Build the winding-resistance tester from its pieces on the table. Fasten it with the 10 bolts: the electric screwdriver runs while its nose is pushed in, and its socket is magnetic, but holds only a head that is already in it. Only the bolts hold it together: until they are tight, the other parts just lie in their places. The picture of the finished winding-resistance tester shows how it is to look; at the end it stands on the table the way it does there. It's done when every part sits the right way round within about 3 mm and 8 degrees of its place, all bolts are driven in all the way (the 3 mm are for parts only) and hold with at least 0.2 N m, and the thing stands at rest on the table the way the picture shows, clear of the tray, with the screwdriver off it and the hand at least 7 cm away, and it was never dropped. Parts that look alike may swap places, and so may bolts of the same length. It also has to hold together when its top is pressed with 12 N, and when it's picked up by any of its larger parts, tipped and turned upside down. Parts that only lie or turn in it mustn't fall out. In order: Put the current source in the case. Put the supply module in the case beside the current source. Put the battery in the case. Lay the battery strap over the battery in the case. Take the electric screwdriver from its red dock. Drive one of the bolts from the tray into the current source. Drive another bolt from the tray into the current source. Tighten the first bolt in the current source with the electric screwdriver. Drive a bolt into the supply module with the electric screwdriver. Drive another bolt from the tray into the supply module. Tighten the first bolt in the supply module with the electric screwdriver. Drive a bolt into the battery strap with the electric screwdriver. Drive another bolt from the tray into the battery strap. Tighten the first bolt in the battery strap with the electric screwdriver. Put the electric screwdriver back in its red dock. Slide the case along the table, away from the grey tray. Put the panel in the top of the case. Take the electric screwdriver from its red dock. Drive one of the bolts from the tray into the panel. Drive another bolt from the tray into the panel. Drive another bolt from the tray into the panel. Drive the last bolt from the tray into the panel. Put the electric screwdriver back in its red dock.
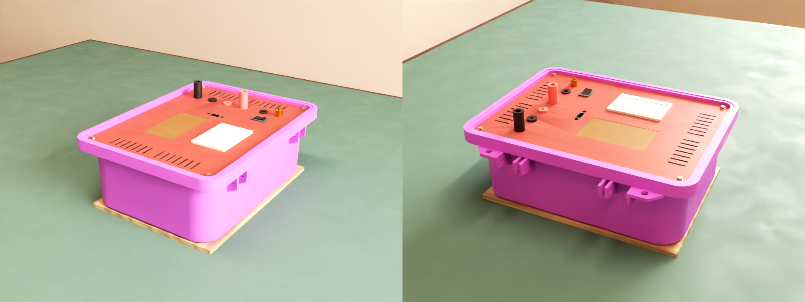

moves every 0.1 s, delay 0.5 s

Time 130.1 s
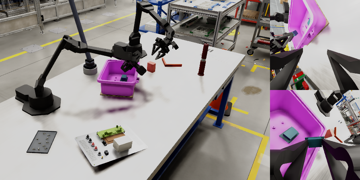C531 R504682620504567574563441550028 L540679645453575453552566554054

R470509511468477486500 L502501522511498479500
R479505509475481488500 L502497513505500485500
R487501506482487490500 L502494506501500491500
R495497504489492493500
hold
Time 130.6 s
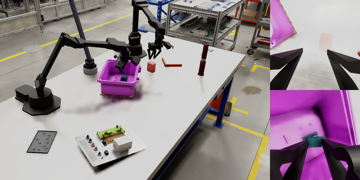C531 R486693624493596529530475592028 L539689663490599489557515581054

hold
hold
hold
hold
hold
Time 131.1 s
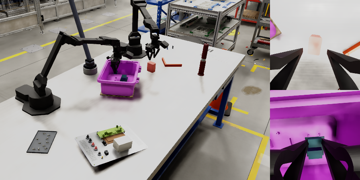C531 R478698627500600497507503600028 L540690668506600497558499582054

hold
hold
hold
hold
hold
hold
hold
hold
L499493498
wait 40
R503493502
R503497499502500499500
R504502498
R503507497502500501500
R503510497
R503513497
R503511498501500500500
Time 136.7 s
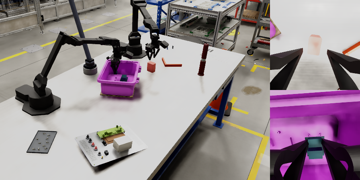C531 R478698627501600495507504600028 L540690668506600497558499582054

R502508499501500500500
hold
hold
hold
hold
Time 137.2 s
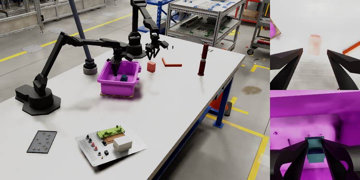C531 R478703626499600497507503600028 L540690668506600497558499582054

hold
hold
hold
hold
hold
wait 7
